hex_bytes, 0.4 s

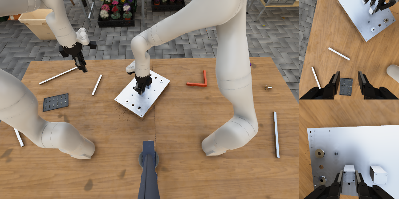R -46 715 465, -6 99 -10, 56 12 82, 26. L -324 542 496, 0 100 0, 33 0 -94, 43. Camera 808, 0 87 49, 100 0 0

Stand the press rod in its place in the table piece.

7F97F281473180D7FFFFF801800800800800800805
